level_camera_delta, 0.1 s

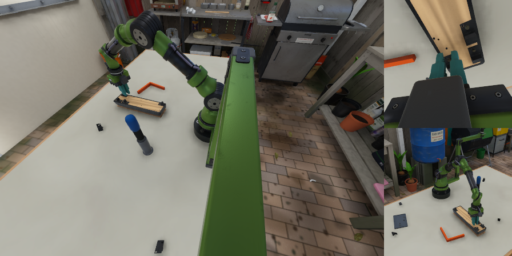R -390 461 632, -6 100 4, -53 0 -85, 13. Camera 540, 0 78 62, 100 0 0

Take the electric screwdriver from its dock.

R505489497499500498500
